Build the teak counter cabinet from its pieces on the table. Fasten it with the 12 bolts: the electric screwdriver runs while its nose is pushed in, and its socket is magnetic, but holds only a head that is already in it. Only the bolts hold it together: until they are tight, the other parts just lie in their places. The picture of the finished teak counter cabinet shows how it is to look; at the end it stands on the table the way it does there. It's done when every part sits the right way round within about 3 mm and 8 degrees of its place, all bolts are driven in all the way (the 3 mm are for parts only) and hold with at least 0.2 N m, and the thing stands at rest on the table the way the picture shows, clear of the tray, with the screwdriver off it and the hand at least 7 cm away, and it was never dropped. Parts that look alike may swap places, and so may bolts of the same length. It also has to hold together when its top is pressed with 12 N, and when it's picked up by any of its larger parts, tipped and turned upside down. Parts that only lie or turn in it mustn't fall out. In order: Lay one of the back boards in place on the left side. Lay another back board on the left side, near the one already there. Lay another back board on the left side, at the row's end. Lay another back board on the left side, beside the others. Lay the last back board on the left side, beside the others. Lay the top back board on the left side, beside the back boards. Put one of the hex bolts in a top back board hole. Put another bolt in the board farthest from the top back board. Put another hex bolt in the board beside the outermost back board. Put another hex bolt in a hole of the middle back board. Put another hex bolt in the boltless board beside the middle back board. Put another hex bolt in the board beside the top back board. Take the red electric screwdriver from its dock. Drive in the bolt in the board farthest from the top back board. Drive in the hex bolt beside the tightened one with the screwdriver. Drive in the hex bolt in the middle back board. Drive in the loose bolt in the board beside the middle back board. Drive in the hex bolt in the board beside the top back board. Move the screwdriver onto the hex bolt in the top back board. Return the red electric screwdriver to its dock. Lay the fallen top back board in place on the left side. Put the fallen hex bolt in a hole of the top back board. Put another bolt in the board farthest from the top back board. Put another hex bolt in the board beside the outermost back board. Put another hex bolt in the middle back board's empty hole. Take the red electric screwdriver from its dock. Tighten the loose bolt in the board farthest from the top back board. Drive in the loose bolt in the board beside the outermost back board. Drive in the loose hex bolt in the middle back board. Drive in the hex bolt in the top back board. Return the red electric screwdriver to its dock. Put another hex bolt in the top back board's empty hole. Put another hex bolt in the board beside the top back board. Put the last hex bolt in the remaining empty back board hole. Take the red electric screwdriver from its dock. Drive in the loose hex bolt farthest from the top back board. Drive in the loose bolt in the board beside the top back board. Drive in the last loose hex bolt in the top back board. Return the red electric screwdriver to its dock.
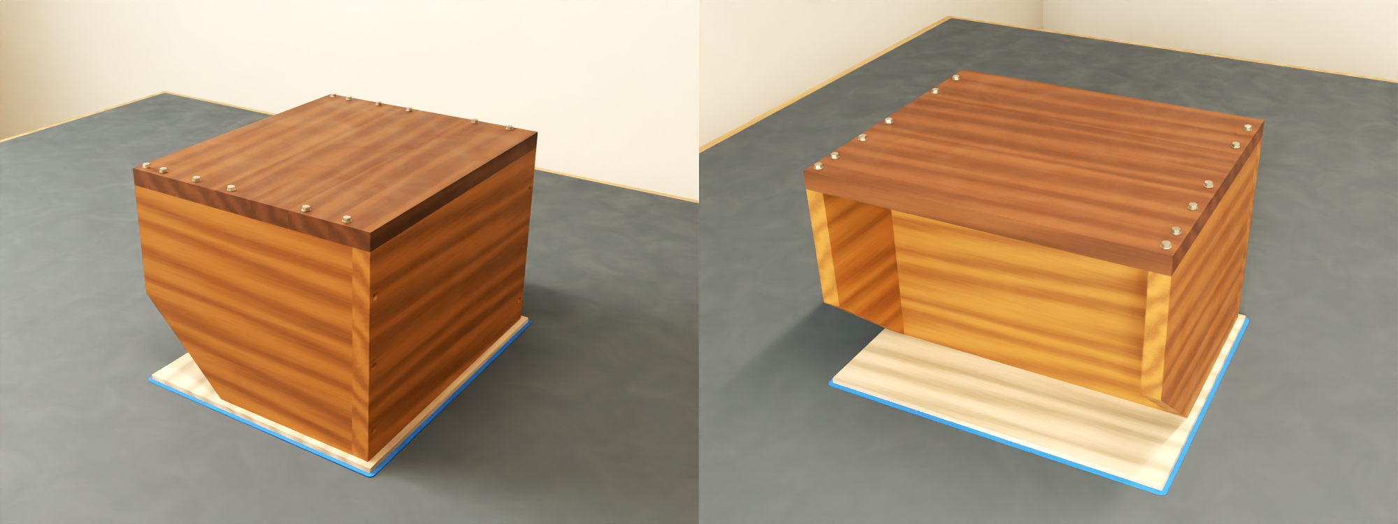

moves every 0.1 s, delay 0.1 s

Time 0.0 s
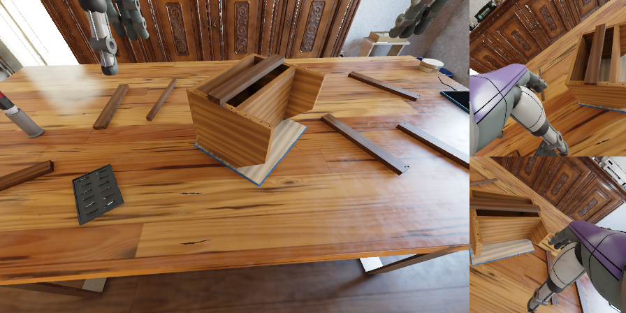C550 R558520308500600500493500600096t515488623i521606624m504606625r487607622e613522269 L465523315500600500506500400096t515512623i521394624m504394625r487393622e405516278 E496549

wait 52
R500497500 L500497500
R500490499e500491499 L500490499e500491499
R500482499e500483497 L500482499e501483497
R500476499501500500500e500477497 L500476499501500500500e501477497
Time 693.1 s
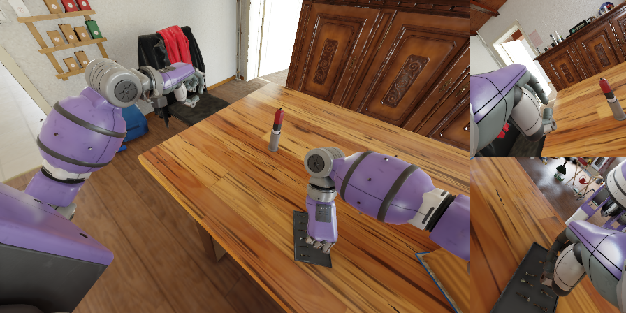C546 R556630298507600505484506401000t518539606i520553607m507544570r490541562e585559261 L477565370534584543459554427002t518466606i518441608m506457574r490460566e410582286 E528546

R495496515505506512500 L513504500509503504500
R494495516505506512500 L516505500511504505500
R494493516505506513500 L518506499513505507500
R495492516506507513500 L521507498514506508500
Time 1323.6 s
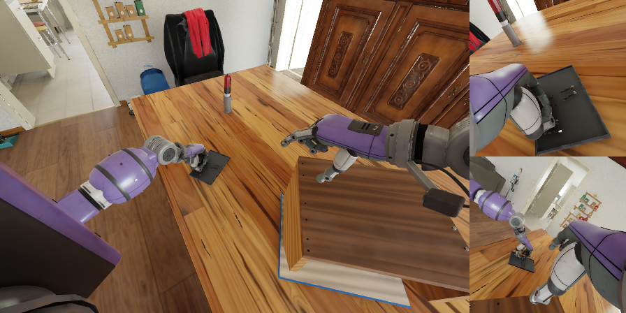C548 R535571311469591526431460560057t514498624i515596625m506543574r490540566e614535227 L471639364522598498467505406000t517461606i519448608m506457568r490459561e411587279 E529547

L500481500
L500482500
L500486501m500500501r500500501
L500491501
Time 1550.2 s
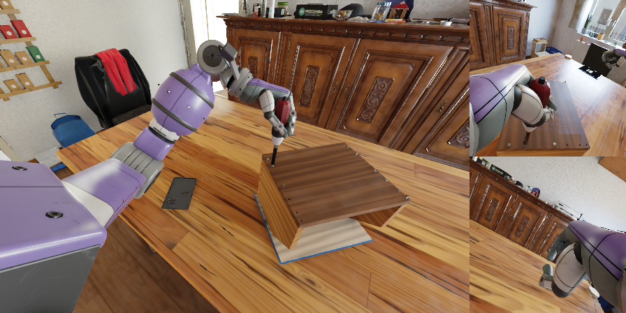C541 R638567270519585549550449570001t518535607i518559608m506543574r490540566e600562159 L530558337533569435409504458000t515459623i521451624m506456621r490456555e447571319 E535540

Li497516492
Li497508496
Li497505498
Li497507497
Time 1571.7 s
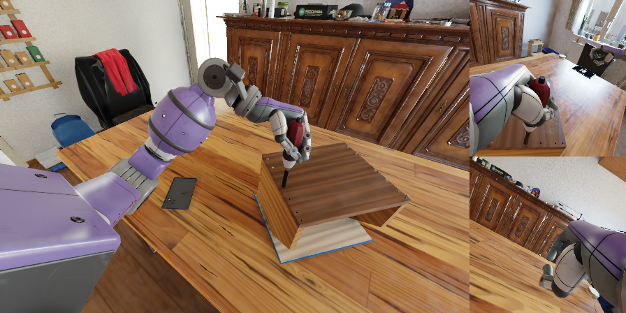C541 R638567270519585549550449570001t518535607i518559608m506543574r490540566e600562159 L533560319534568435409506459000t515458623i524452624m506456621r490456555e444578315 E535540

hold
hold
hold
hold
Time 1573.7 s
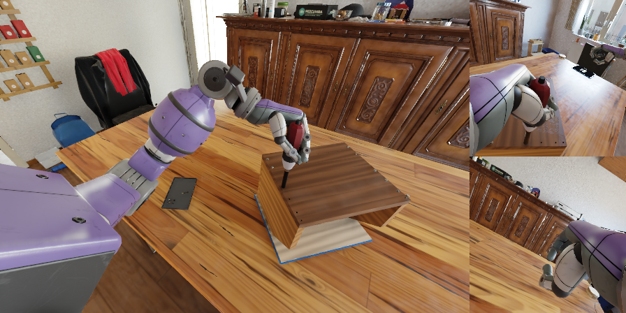C541 R638567270519585549550449570001t518535607i518559608m506543574r490540566e600562159 L533561319534568435409506459000t515458623i524452624m506456621r490456555e444578314 E535540

hold
hold
L500504500
hold
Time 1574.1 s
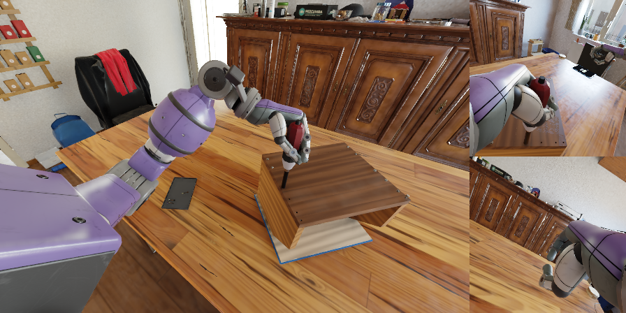C541 R638567270519585549550449570001t518535607i518559608m506543574r490540566e600562159 L533561319534568435409506459000t515458623i524452624m506456621r490456555e444578314 E535540

hold
Lt495473487
hold
hold
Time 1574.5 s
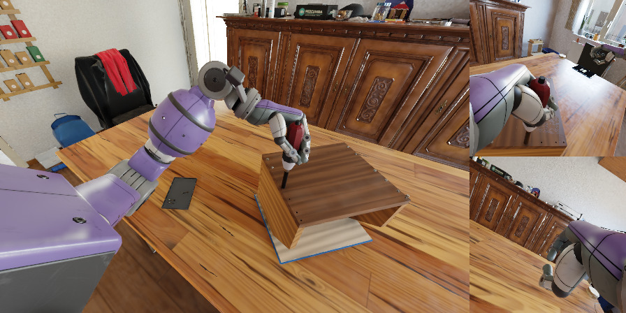C541 R638567270519585549550449570001t518535607i518559608m506543574r490540566e600562159 L533562319534568435409506459000t515458623i524452624m506456621r490456555e444578314 E535540

Li496511495
hold
hold
Li496513494
hold
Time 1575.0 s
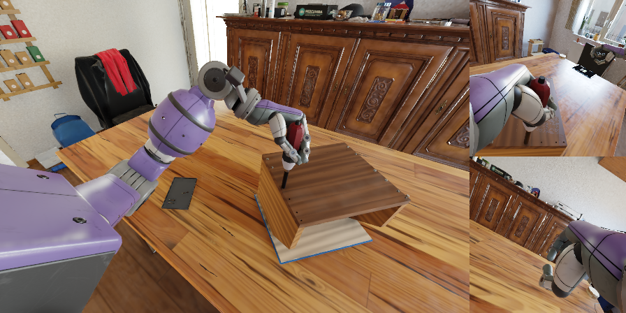C541 R638567270519585549550449570001t518535607i518559608m506543574r490540566e600562159 L533562319534568435409506458000t515458623i523451624m506456621r490456555e443578314 E535540

Li496510495
L501501500i496504498
L501498500i496505498
L500494500i496511495
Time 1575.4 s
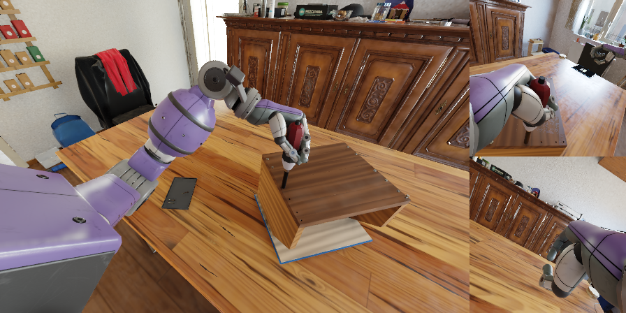C541 R638567270519585549550449570001t518535607i518559608m506543574r490540566e600562159 L533561319534568435409506459000t515458623i524452624m506456621r490456555e444578314 E535540

L500489500t495474487
L499483500i496513494
L499485499
L500489500
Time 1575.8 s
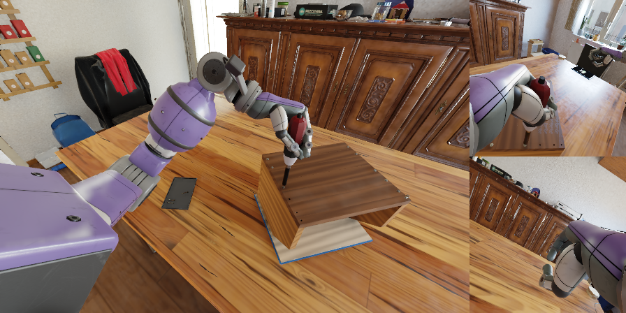C541 R638567270519585549550449570001t518535607i518559608m506543574r490540566e600562159 L533557319534568435409505459000t515458623i523451624m506456621r490456555e445576316 E535540

L500493500
hold
L500499500
hold
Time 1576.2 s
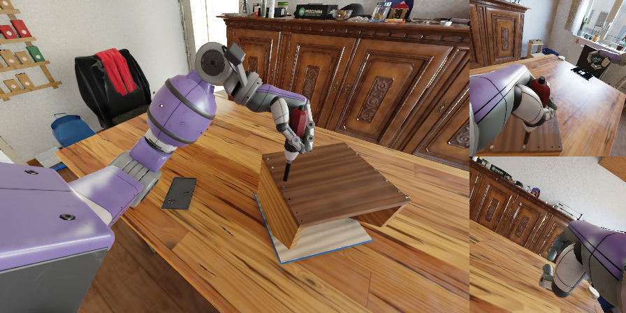C541 R638567270519585549550449570001t518535607i518559608m506543574r490540566e600562159 L533554319534568435409505459000t515458623i523452624m506456621r490456555e445575317 E535540

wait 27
R499500500500500501500 L501499499
R497501502499501504500 L507497498501500500500
R495503504498503508500 L514495496502500500500
R492504507498505513500 L523492493503500500500
R488505510497507518500 L532491491504501499500
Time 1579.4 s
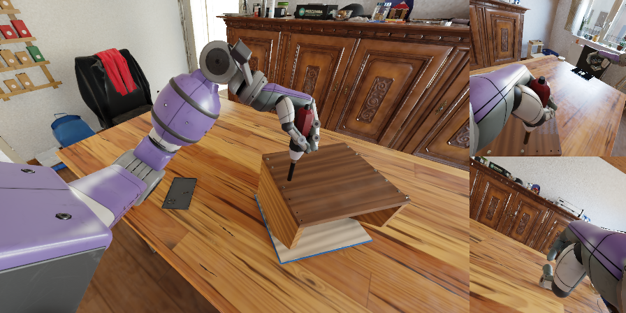C541 R636568270515587547554453570001t518535607i518559608m506543574r490540566e601562161 L536553318534568435409506459000t515458623i523452624m506456621r490456555e448574318 E535540

R487506511496508522500 L537490490504501499500
R487507512496508523500 L540490490504501499500i496513494
R485508513496508523500 L541491490504500499500
R484508513496508523500 L542493491503500500500i496510495
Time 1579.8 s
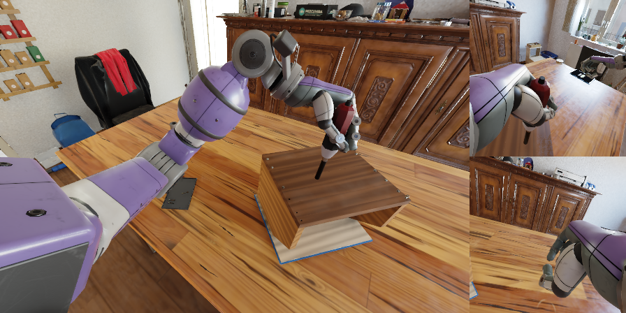C541 R630571275492590542573477564001t518535607i518559608m506543574r490540566e605563170 L552549314533571438408509461000t515458623i524452624m506456621r490456555e462570320 E535540

R485508512496508524500 L543495492502500500500t495473486i496504498
R486509512496508524500 L542497494i496506497
R486509511496508522500 L541499496i496511495
R486508511496508521500 L540501497500499499500t495474487
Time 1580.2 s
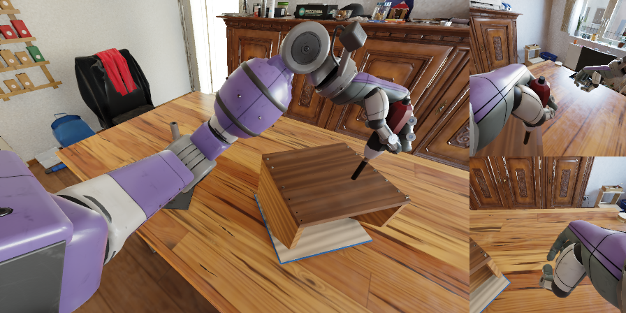C541 R622575280465585539583509555001t518535607i518559608m506543574r490540566e606567182 L570547310533573440408510462000t515458623i524451624m506456621r490456555e478566320 E535540

R486509511496508522500 L540503499499499500500
R486509512496508523500 L541505500497499500500e526487494
R485510511495508523500 L542507502496498500500
R484510511495508523500 L540509504496498500500e526487491
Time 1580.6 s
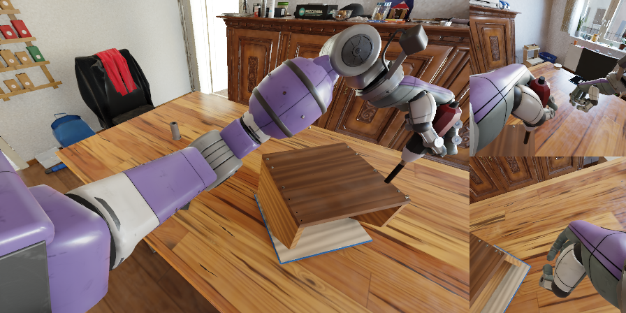C541 R615578285443572540581540543001t518535607i518559608m506543574r490540566e606571191 L588549309533572438408508461000t515458623i524452624m506456621r490456555e491561317 E535540

R484510511496508523500 L534509504496498500500
R484510511496508523500 L526508504497498500500
R484509511496508523500 L515505503
R485509510496508522500 L506501502499499500500
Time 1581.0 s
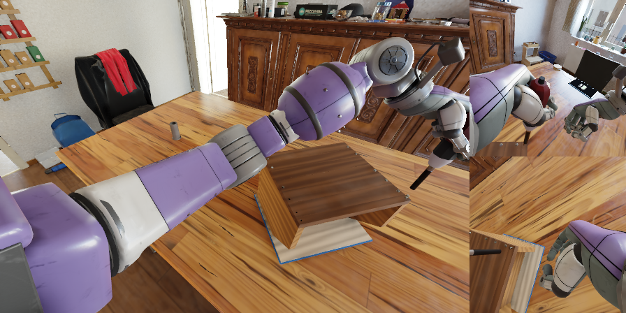C541 R607582290426551544566569530001t518535607i518559608m506543574r490540566e604575198 L603552311533568434409505459000t515458623i524452624m506456621r490456555e501556313 E535540

R484510510496508521500
R483511510496508522500
R483511511496508524500
R483510511496508523500 Lm498515489
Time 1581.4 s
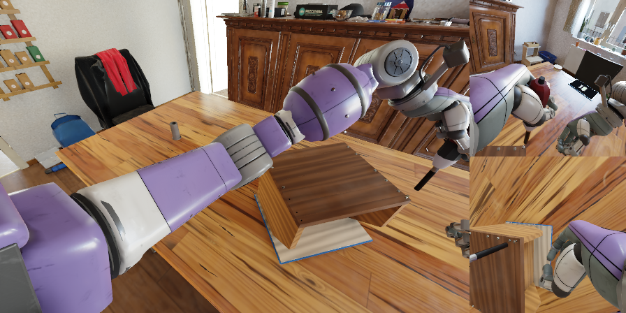C541 R600585295418527551541589518001t518535607i518559608m506543574r490540566e600580203 L605553311534567434409505459000t515458623i524452624m506456621r490456555e502555312 E535540

R482511511496508523500
R481510511496509523500
R482510510496508522500
R485508508497507518500
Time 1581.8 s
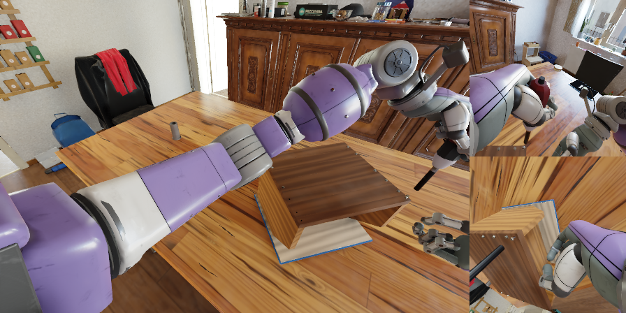C541 R592589301420501560508599509001t518535607i518559608m506543574r490540566e594587206 L605553311534567434409505458000t515458623i524452624m506456621r490456555e502556312 E535540

R489506506497505514500
R492504505498503510500
hold
R499501500
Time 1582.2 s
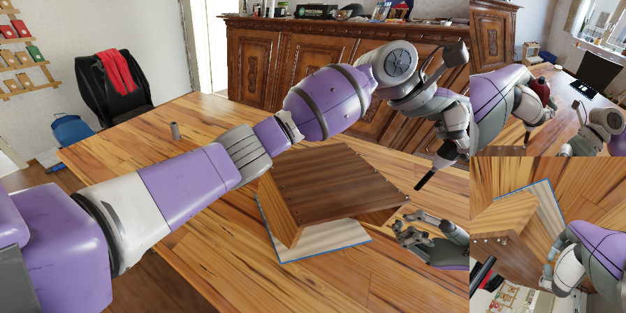C541 R587591304427487567486599505001t518535607i518559608m506543574r490540566e589591207 L605553311534567434409505458000t515458623i524452624m506456621r490456555e502556312 E535540

R500500499500500500500
hold
R500500500
hold
E487499
E461497
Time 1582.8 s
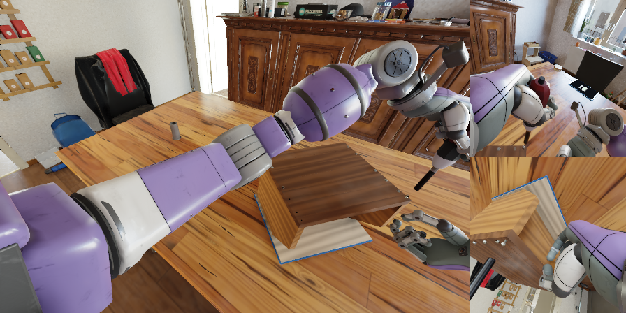C541 R587591304427486567485599505001t518535607i518559608m506543574r490540566e589591207 L604553311534567434409505458000t515458623i524452624m506456621r490456555e502556312 E535540

E427495
E396493
E376491
E370491
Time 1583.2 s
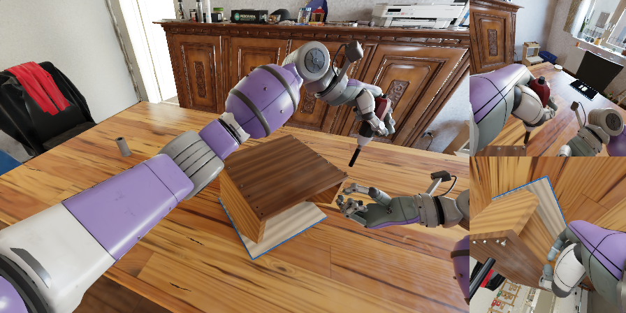C540 R558591327409486540485599500001t518535607i518559608m506543574r490540566e591592236 L572553340553567448427505432000t515458623i524452624m506456621r490456555e475556308 E517539

E380491
E405493
E440496
hold
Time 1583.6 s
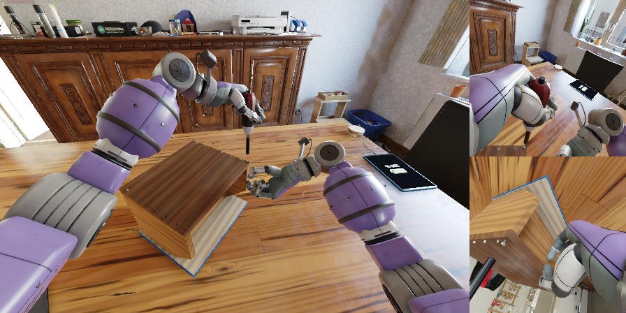C537 R504592342401486492487599493001t518535607i518559608m506543574r490540566e576593278 L511554360571567480468505405000t515458623i524452624m506456621r490456555e440557286 E488537

hold
hold
hold
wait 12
Li496512495
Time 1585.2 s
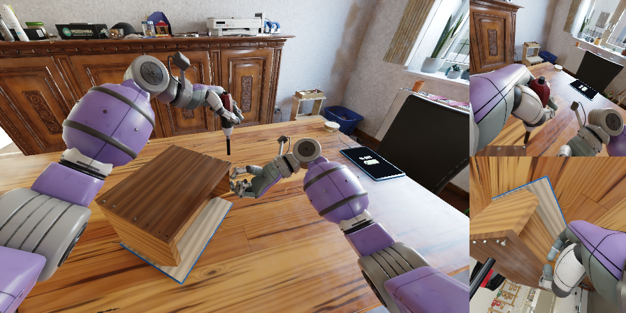C537 R496592342402486486487599492001t518535607i518559608m506543574r490540566e572593283 L502554360572567484475505403000t515458623i524452624m506456621r490456555e436557282 E485537

hold
Li495510495
Li495506497
Lt496473487i495509496
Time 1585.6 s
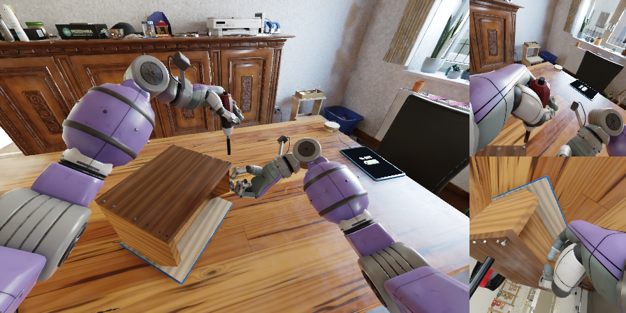C537 R496592342402486486487599492001t518535607i518559608m506543574r490540566e572593283 L502554360572567484475505403000t515458623i523452624m506456621r490456555e436557282 E485537

Lt496474487i496516492
Li496516492
hold
Lt496473487i496513494
hold
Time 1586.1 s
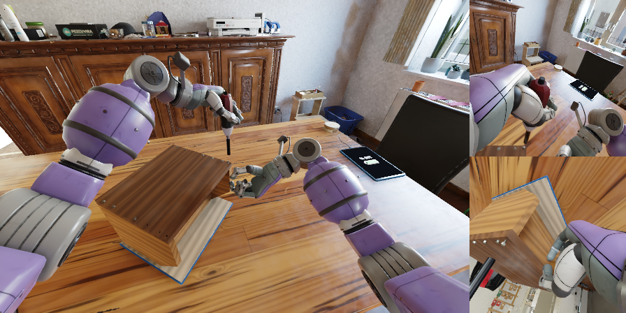C537 R496592342402486486487599492001t518535607i518559608m506543574r490540566e572593283 L502554360572567484475505403000t515458623i523452624m506456621r490456555e436557282 E485537

Li496512494
Li496509496
Li496510495
Li496512494
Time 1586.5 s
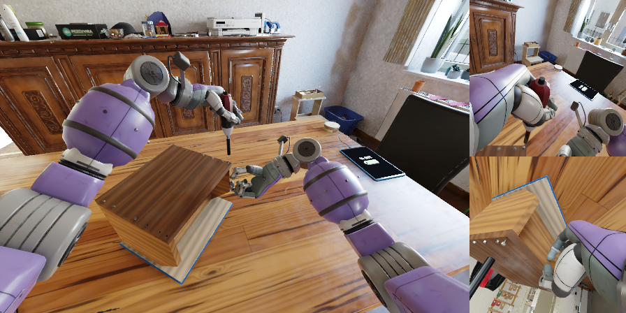C537 R496592342402486486487599492001t518535607i518559608m506543574r490540566e572593283 L502554360572567484475505403000t515458623i523452624m506456621r490456555e436557282 E485537

Li495508496
Li496506497
Li496510495
Li496513494
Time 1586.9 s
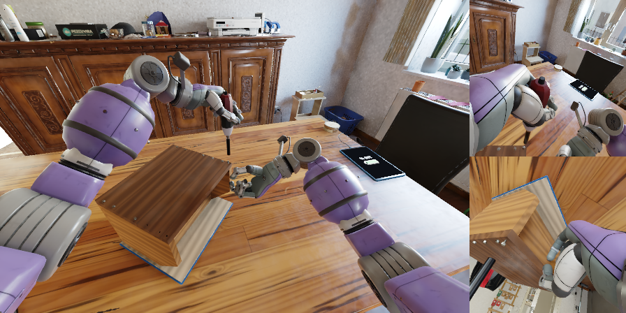C537 R496592342402486486487599492001t518535607i518559608m506543574r490540566e572593283 L502554360572567484475505403000t515458623i523452624m506456621r490456555e436557282 E485537

Li496511495
hold
hold
Li495506497
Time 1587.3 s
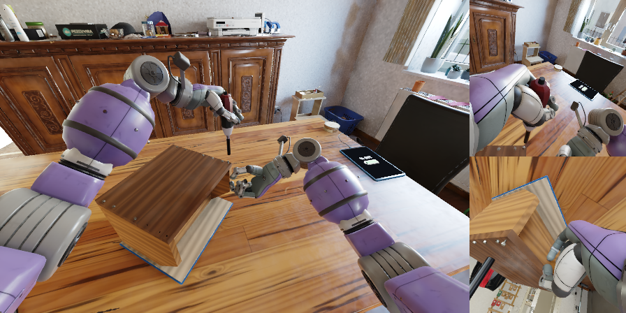C537 R496592342402486486487599492001t518535607i518559608m506543574r490540566e572593283 L502554360572567484475505403000t515458623i526454624m506456621r490456555e436557282 E485537

hold
Li495508497
Li496513494
Lt496474487i496515492
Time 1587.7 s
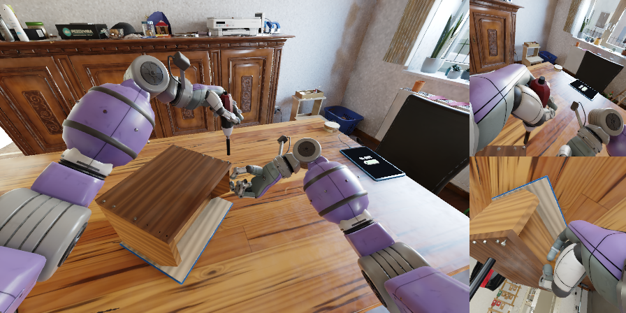C537 R496592342402486486487599492001t518535607i518559608m506543574r490540566e572593283 L502554360572567484475505403000t515458623i523451625m506456621r490456555e436557282 E485537

Li496518490m498514489
Li497521488
Lt496473486i497516492
Li496511495
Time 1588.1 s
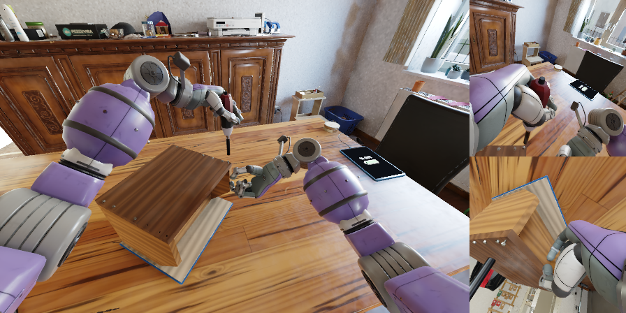C537 R496592342402486486487599492001t518535607i518559608m506543574r490540566e572593283 L502554360572567484475505403000t515459623i523453624m506456621r490456555e436557282 E485537

hold
Li496511495
Li496505498
hold
Li495507497
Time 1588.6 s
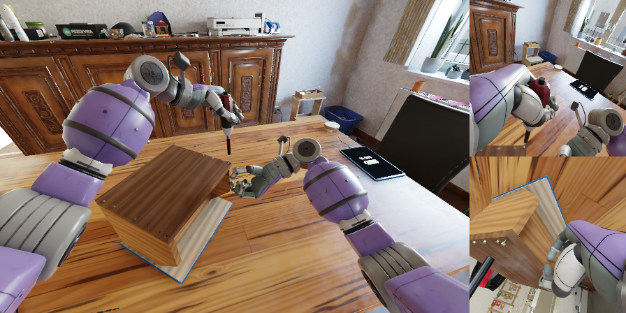C537 R496592342402486486487599492001t518535607i518559608m506543574r490540566e572593283 L502554360572567484475505403000t515458623i526453624m506456621r489456555e436557282 E485537

Lt496474487i495511494
Li495513493
Li496514493
Lt496473487i496511494
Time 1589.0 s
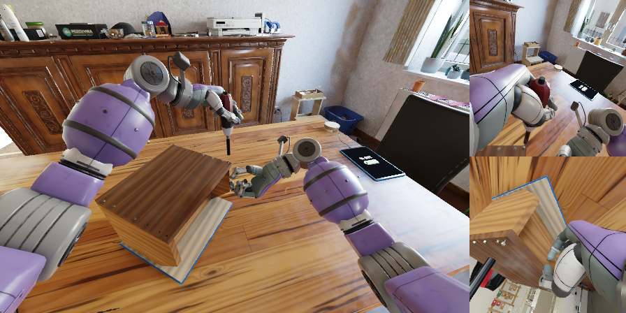C537 R496592342402486486487599492001t518535607i518559608m506543574r490540566e572593283 L502554360572567484475505403000t515458623i524453624m506456621r490456555e436557282 E485537

Li496512494
Li497517491
hold
Li496515492
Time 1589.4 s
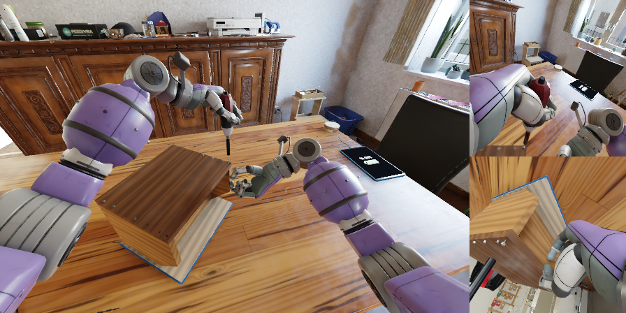C537 R496592342402486486487599492001t518535607i518559608m506543574r490540566e572593283 L502554360572567484475505403000t515459623i522452624m506456621r490456555e436557282 E485537

Li497514493
Li496513494
Li496512494
hold
Li496507496
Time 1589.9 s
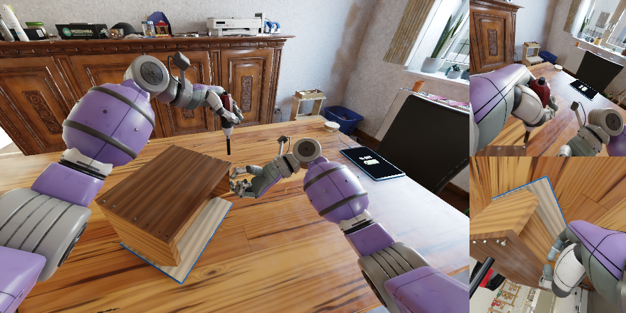C537 R496592342402486486487599492001t518535607i518559608m506543574r490540566e572593283 L502554360572567484475505403000t515459623i525454623m506456621r490456555e436557282 E485537

Li496504498
Li496506498
R499500500 L500501500i496511495
R498499501 L500502499i495513494
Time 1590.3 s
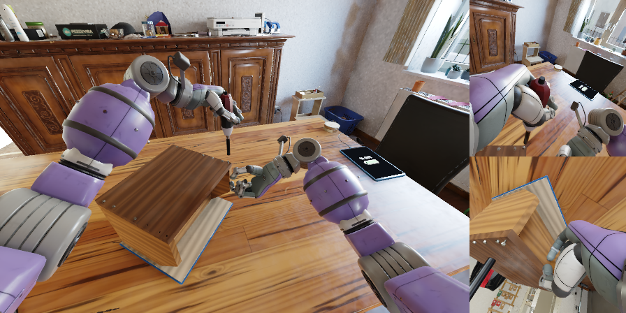C537 R496592342402486486487599492001t518535607i518559608m506543574r490540566e572593283 L502554360572567484475505403000t515458623i524451625m506456621r490456555e436557282 E485537

R495498502 L499505499i495510495
R492497503 L498507499i495506498
R491497504 L498508499i495506497
R492498504 L499506499i495512494
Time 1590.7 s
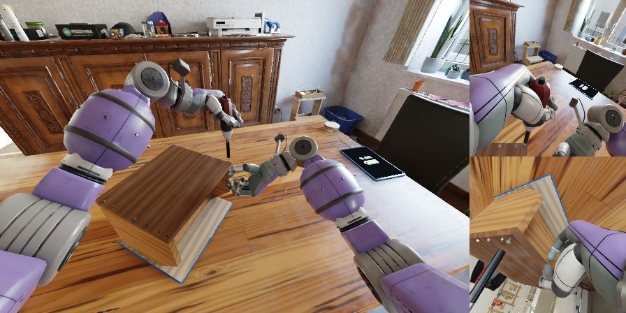C537 R494591344402486486487599492001t518535607i518559608m506543574r490540566e571592284 L501557360572567484475505403000t515458623i524451625m506456621r490456555e436559281 E485537

R493499503 L499505499i495515492
R495499503 Li496513493
R497500502 L500500500i496509496
R498500501 Li496510495
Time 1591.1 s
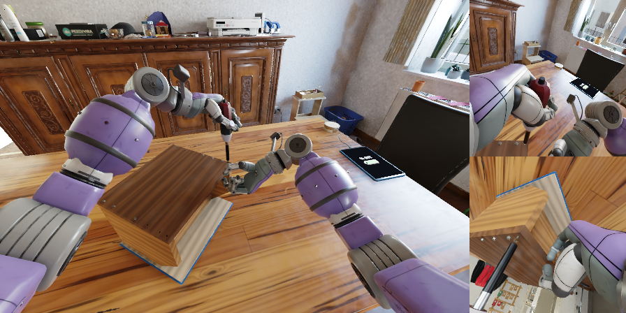C537 R491591345402486486487599492001t518535607i518559608m506543574r490540566e568592286 L501559360572567485475505403000t515458623i523452624m506456621r490456555e436560281 E485537

Li496514493
R499500500 Li496512494
hold
Li496515492
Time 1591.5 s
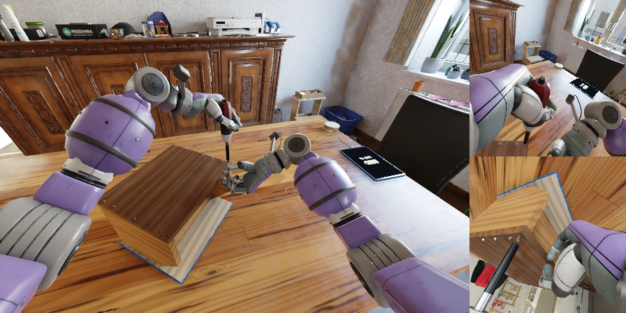C537 R490591345402486486487599492001t518535607i518559608m506543574r490540566e568592286 L501559360572567484475505403000t515459623i520451624m506456621r490456555e436560281 E485537

Li499523487
Li498521489m499510494
Li497513494
Li497510495
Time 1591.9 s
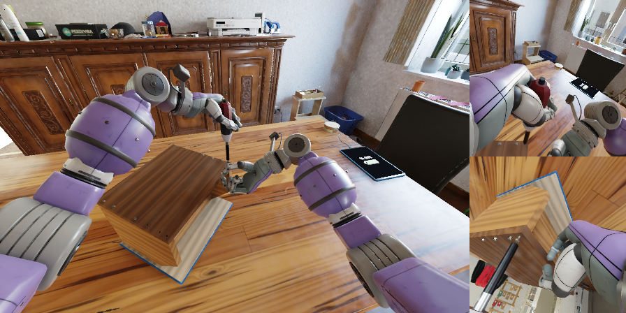C537 R490591345402486486487599492001t518535607i518559608m506543574r490540566e568592286 L501559360572567484475505403000t515459623i523454624m506456621r490456555e436560281 E485537

Lm499511492
Li497513493
Li497514493
hold
Li497513494m499512492
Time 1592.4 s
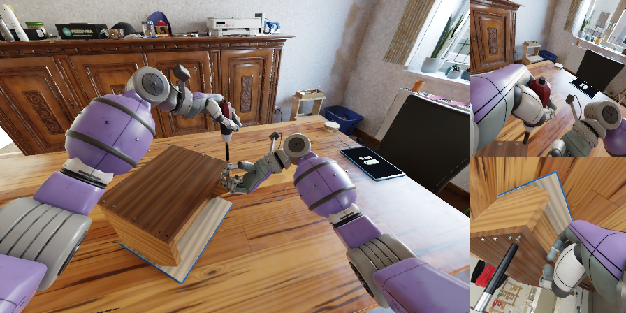C537 R490591345402486486487599492001t518535607i518559608m506543574r490540566e568592286 L501559360572567484475505403000t515459623i522452624m505456622r490456555e436560281 E485537

hold
Li497511495
Li497509496m499512491
hold
Lt496473487
Li496507497m499513491
Li496506497
